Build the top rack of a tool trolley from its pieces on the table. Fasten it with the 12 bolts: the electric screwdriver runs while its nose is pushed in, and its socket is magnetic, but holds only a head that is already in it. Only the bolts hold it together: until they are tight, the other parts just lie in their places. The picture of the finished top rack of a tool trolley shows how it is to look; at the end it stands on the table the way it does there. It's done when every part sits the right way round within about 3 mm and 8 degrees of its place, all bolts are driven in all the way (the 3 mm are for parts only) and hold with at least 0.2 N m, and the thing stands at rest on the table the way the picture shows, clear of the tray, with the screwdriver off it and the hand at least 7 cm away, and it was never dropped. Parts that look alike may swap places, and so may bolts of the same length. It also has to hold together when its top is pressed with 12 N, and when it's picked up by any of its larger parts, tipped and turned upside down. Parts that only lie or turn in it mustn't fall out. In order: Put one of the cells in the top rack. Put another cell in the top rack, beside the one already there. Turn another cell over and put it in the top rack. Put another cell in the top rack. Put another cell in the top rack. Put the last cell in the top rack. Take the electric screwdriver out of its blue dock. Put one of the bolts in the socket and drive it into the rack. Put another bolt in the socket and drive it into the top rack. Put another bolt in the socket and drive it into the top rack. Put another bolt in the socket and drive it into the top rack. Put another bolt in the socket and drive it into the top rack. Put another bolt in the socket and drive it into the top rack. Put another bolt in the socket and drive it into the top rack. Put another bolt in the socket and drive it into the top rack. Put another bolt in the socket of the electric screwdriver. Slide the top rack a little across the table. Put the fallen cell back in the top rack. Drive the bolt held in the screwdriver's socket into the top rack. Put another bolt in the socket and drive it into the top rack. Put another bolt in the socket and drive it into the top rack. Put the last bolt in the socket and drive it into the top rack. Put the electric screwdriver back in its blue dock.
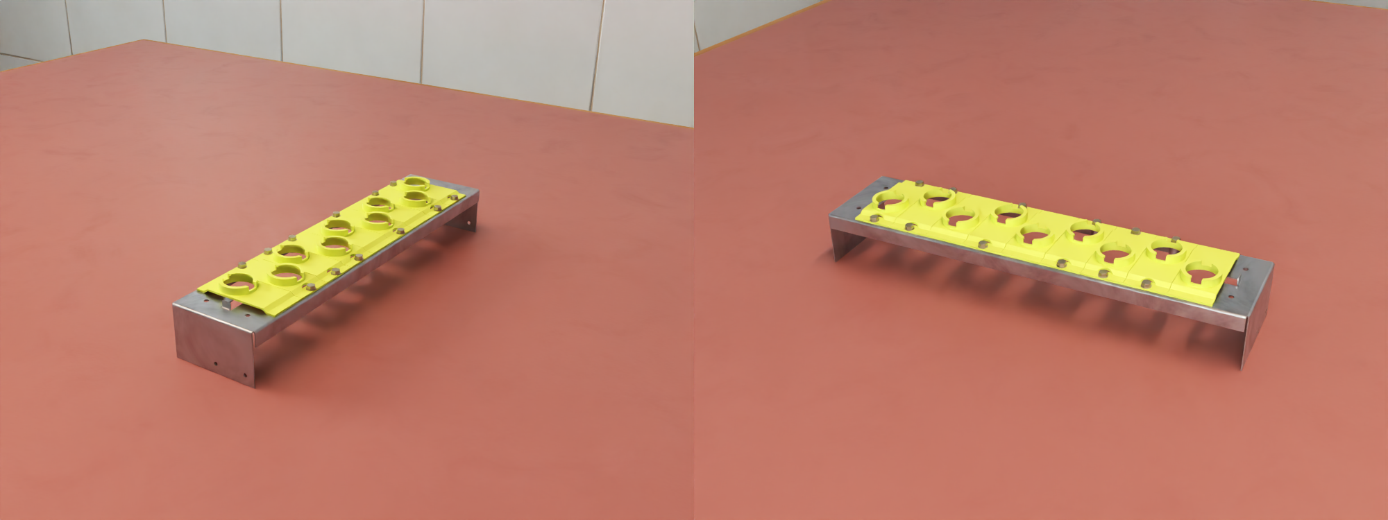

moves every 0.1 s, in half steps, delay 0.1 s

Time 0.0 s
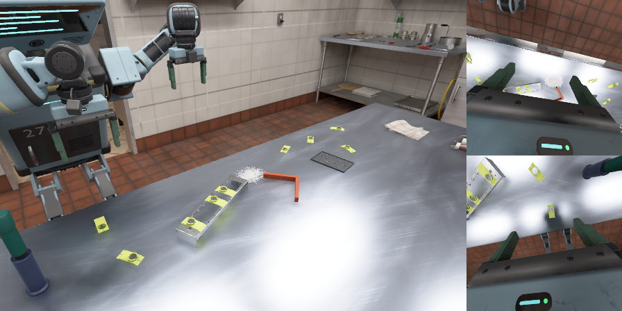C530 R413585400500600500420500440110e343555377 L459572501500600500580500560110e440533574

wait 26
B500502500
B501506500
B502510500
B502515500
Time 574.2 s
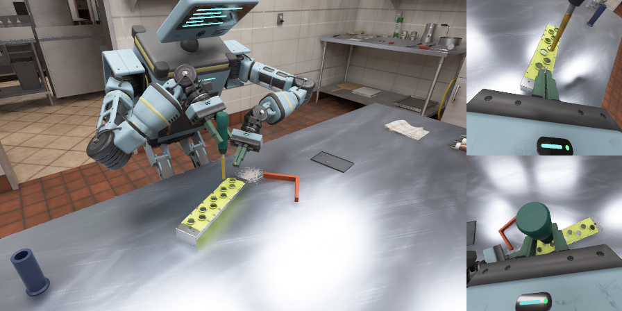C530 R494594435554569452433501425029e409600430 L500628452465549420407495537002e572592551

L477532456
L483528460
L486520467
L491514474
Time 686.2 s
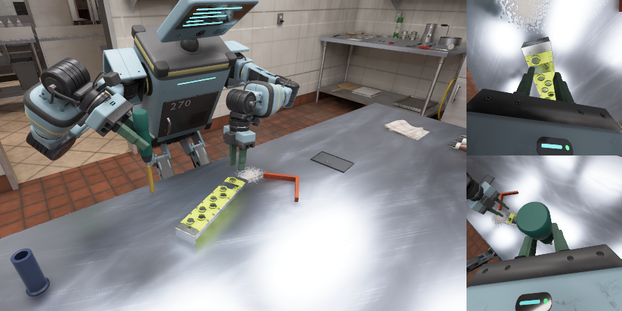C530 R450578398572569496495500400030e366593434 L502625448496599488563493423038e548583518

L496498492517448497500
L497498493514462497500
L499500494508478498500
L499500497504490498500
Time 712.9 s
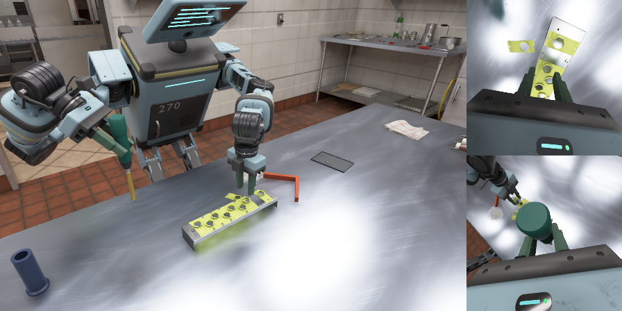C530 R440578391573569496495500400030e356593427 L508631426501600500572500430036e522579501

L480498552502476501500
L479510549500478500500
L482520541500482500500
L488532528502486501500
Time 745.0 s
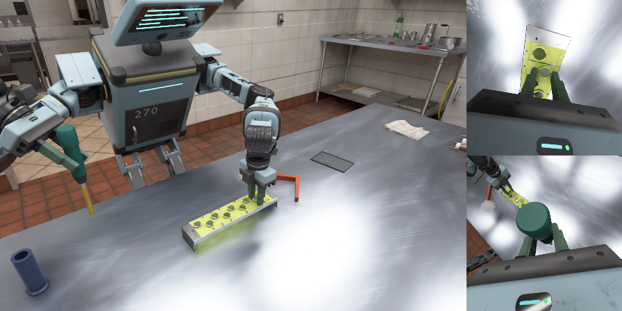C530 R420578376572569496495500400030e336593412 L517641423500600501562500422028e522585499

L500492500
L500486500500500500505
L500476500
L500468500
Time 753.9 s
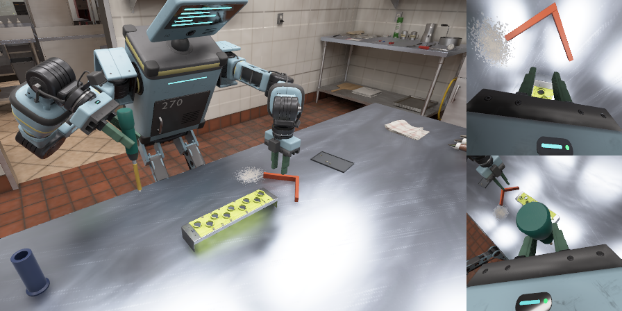C530 R441578400572569496495500400030e356593437 L537628448500600501562500422033e544579524

hold
hold
hold
hold
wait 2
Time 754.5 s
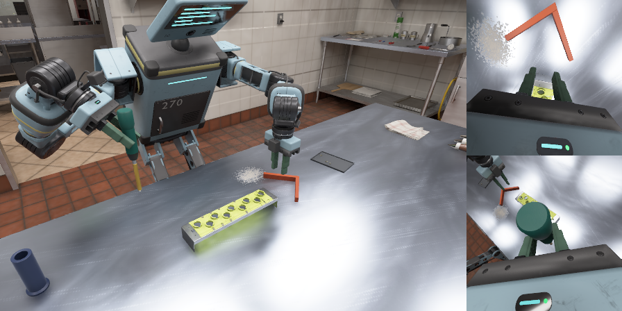C530 R441578400572569496495500400030e356593437 L537628448500600501562500422033e544579524

hold
hold
hold
hold
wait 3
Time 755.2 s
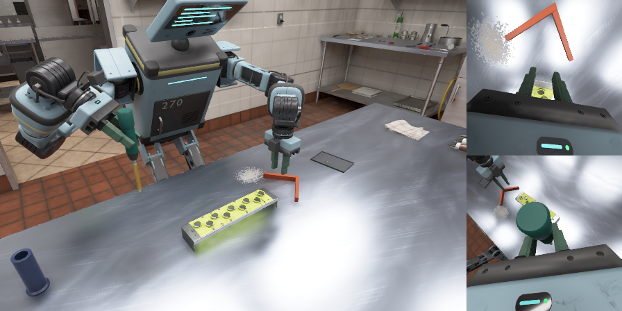C530 R441578400572569496495500400030e356593437 L537628448500600501562500422033e544579524

hold
hold
hold
hold
hold
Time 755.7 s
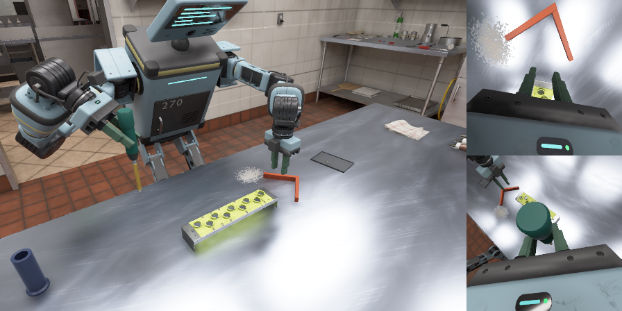C530 R441578400572569496495500400030e356593437 L537628448500600501562500422033e544579524

hold
R503498502 L500500500499496502500
R513498506 L500500500498488503500
R527498511 L500500500496478507476
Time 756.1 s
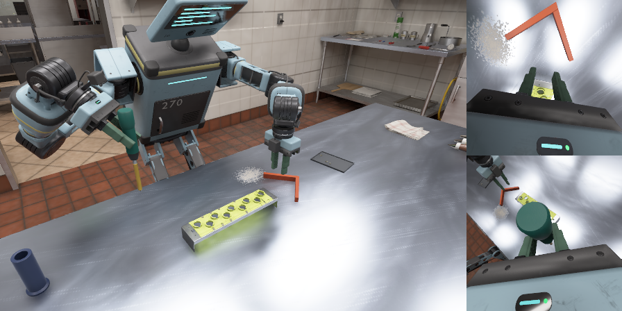C530 R441578401572569496495500400030e356593436 L537628448499600500564501423033e544579524

R542500516 L500500500492466509500
R556502521 L501500498491454511500
R561500524 L501500498492444516500
R564502526 L501500498491438521500
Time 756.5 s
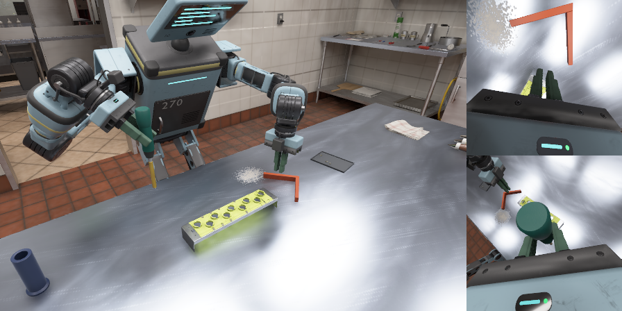C530 R451578404572569496495500400030e363594434 L537628447493600493584502445008e546582527

R569502527 L499500497492436523500
R572502526 L499500497493438524500e520518528
R572502526 L501500498495440526500
R572500526 L501500498497442527500
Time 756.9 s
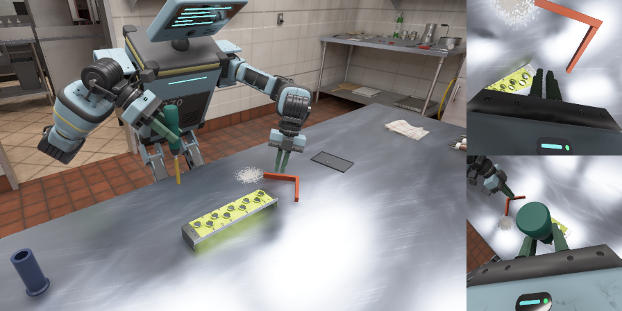C530 R467579410572569496495500400030e374595432 L537628447482597482598517489008e551586532

R570498528 L501500498498442528500
R569498527 L498500499501440532500
R567500526 L500498500502440533500
R567500526 L499498497504444534500
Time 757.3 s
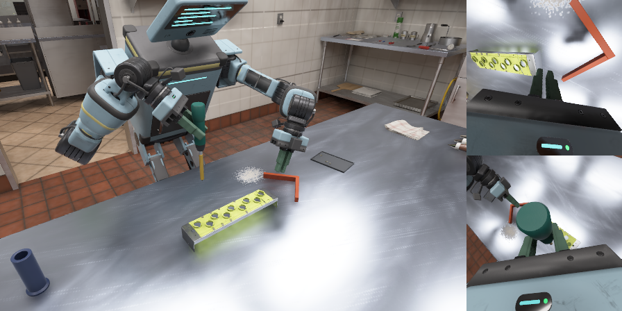C530 R483579416572569496495500400030e387595430 L537628446471591471587538532008e554592538

R570498525 L501498498506446535500e509516523
R570500525 L501498498507448536500
R572502526 L501498498508448539500
R570502525 L501500498508448542500
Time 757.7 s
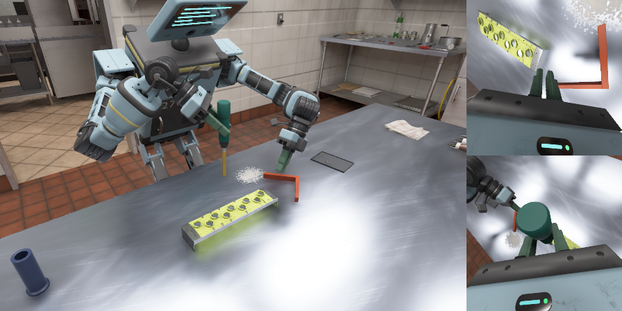C530 R498580421572569496495500400030e400594431 L538628446462584461554555564008e555596542

R570500525 L500498500510448543500
R570500528 L500498500512450544500
R572500529 L501496498513452545500
R569502527 L501496498515454546500
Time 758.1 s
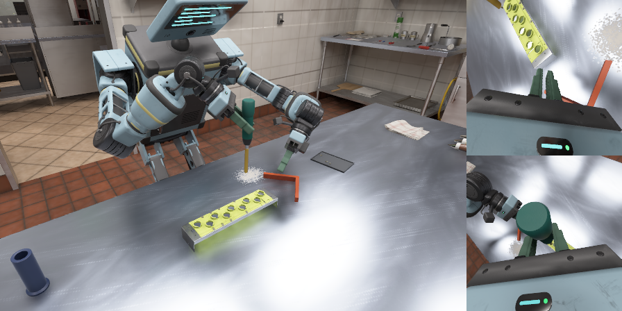C530 R514580427572569496495500400030e413592434 L538627445453573451505558581008e556602547

R563502525 L501496498515458546500e501518517
R553504521 L501498498517462547500
R542510516 L503496499517462550500
R527510511 L500498500519462551500
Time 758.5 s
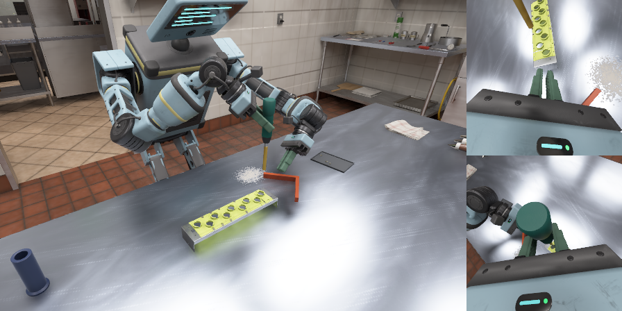C530 R528582432572569496495500400030e425589438 L538626445445562443460541582008e556606551

R511510505 L500498500519464551500
R503506502 L496504495518470545500
L492512490514478536500
L483524482509486526500
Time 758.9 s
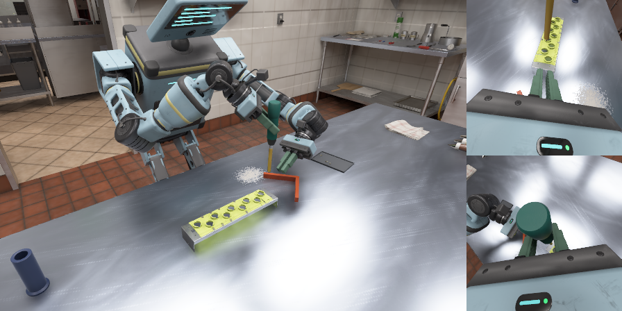C530 R530584433573569496495500400030e427590439 L538627444440549437431509572008e554611554

L478536476506492513500
L472538469501496506500
L471534468
L473524472500500500500e485502476
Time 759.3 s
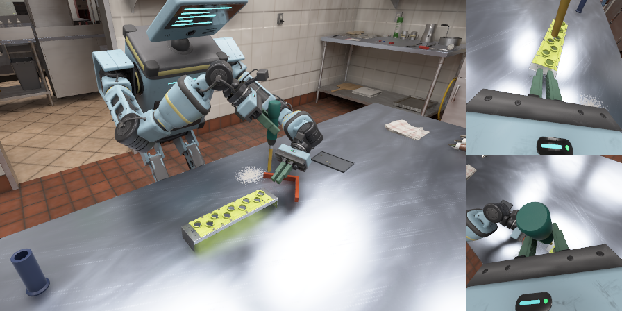C530 R530584433572569496495500400030e427590439 L533634438439546435427500568008e549615550

L479514477
L485506483
L488504489
L493502493
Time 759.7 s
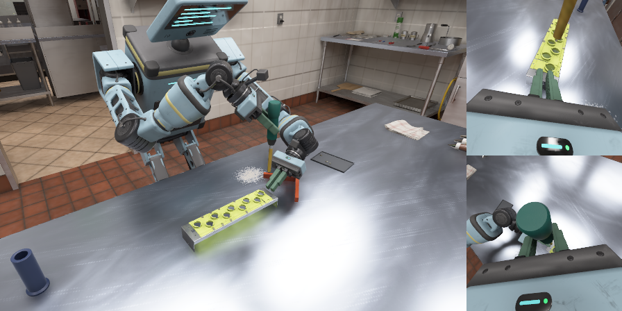C530 R530584433572569496495500400030e427590439 L528637434439546435427500568008e546616545

hold
hold
hold
hold
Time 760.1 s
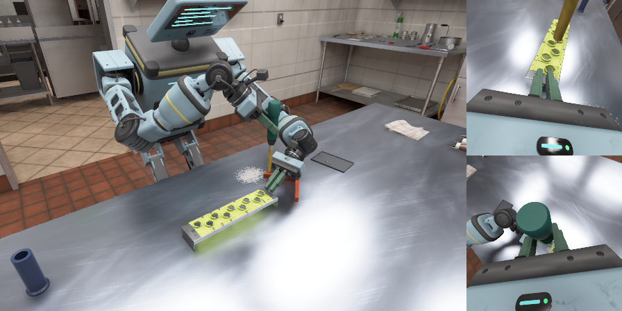C530 R530584433573569496495500400030e427590439 L528637433439546435427500568008e546616545

hold
hold
hold
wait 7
L500502500
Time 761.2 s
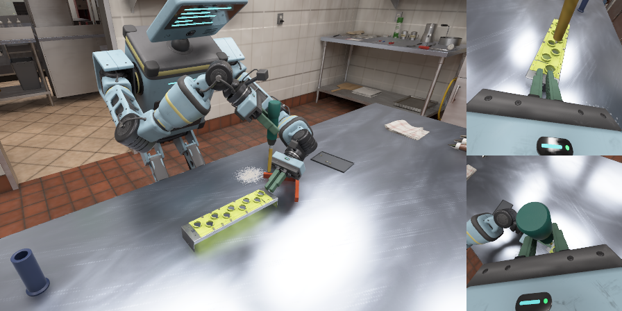C530 R530584433572569496495500400030e427590439 L528637433439546435427500568008e546616545

L498504499
L498508499
L498510499
L500510500
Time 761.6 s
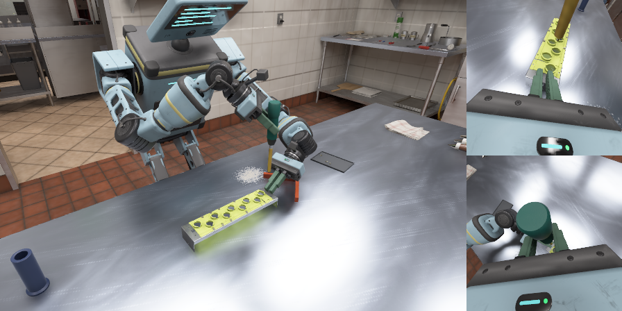C530 R530584433572569496495500400030e427590439 L528639433439546435427500568008e545616544

L500508500
L500510500
hold
L501510503
